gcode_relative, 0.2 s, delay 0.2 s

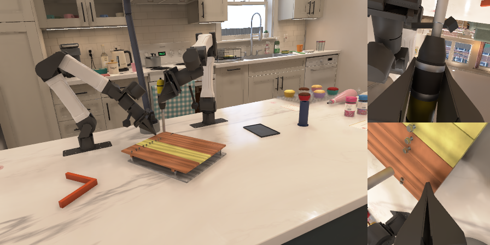R 184 -34 53, 28 59 -76, -32 -69 -65, 0. L 222 -3 197, -29 -89 -36, 95 -32 3, 32. Camera 1169 -317 412, -88 38 -30, 41 91 -7

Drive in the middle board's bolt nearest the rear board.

T2 G91 G1 X4.9 Y-7.1 Z-4.7 A0.8 B0.5 C-0.6 S21.7
